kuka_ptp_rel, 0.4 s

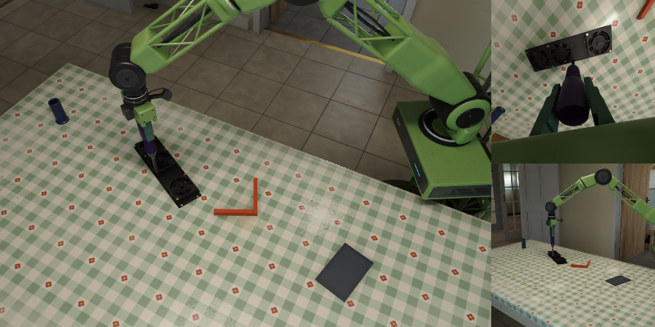R joints -4 46 78 0 55 -30, 997 62 201, 0 1 -100, -55 84 1, 37. Torso joints 605. Base. Camera 755 890 1084, -3 -62 -78, -100 5 0

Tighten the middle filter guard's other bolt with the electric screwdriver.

PTP_REL {A1 0.04, A2 0.16, A3 0.08, A4 0.01, A5 -0.23, A6 -0.05}
GRIP(27.5)
